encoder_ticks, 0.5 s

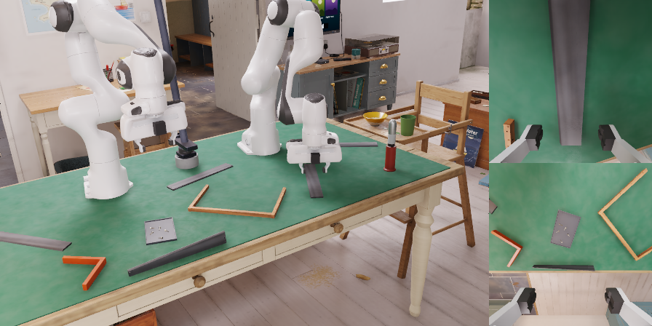R joints -2 -19 11 144 5 55 6, 480 -288 301, 0 0 -100, 0 100 0, 80. L joints -34 20 35 147 -34 20 -181, 493 306 64, 0 0 -100, 54 84 0, 64. Camera 1823 -744 797, -81 45 -38, 51 86 -5
2025,1829,2178,3682,2100,2678,2118,80,1661,2272,2447,3717,1664,2281,-16,64

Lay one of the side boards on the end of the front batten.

2025,1829,2178,3682,2100,2678,2118,80,1718,2335,2419,3638,1638,2309,23,56
